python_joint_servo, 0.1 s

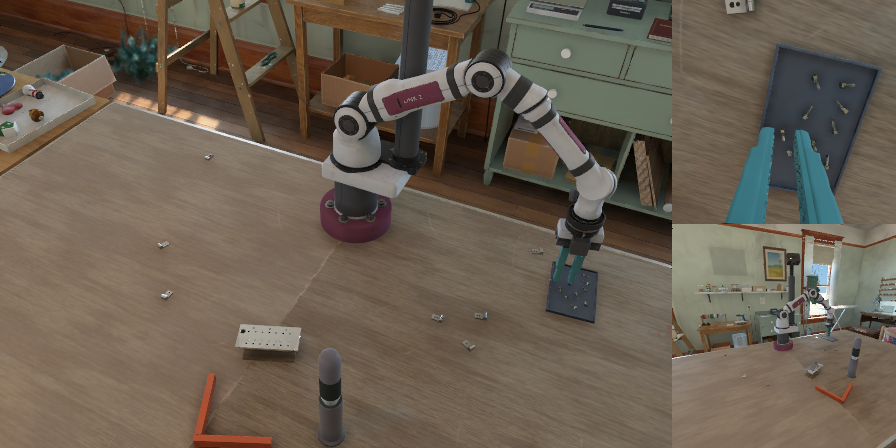R joints -89 52 80 -15 56 60, 10 486 801, 0 1 -100, -24 97 1, 17. Camera 989 458 1718, -66 -34 -67, -45 89 -1
arm.servo_j([-1.548, 0.916, 1.388, -0.260, 0.975, 1.050])
arm.gripper.move(0.017)

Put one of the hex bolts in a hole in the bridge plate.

arm.servo_j([-1.547, 0.922, 1.383, -0.258, 0.979, 1.050])
